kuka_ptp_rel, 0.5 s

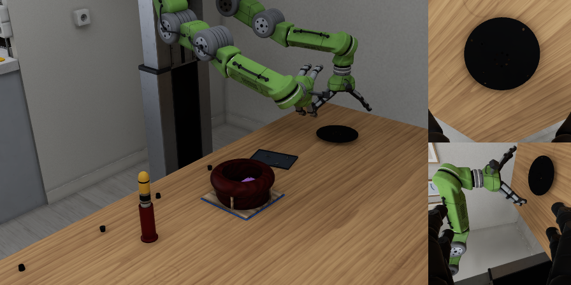R joints 5 22 47 12 120 -137 125, 538 -13 267, -28 91 -32, 11 -30 -95, 126, tips 19 -74 147, 18 74 147, -18 73 147, -18 -74 147. L joints 6 -19 75 33 34 -108 77, 489 244 95, 0 0 -100, -66 -75 0, 126, tips 19 101 127, 18 -102 129, -18 -101 129, -18 102 129. Torso joints 786. Base. Camera 1466 -1380 883, -64 64 -43, 72 69 -4

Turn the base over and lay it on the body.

R: PTP_REL {A1 -0.02, A2 0.05, A3 -0.06, A4 0.01, A5 -0.03, A6 0.04, A7 -0.02}
L: PTP_REL {A1 -0.24, A2 1.44, A3 -3.72, A4 -0.56, A5 -1.86, A6 3.91, A7 -1.63}
L: SET_thumb({thumb_x 0.0, thumb_y -20.3, thumb_z 12.7})
L: SET_index({index_x 0.0, index_y 29.3, index_z 16.9})
L: SET_middle({middle_x 0.0, middle_y 32.3, middle_z 17.8})
L: SET_ring({ring_x 0.0, ring_y -30.9, ring_z 17.4})
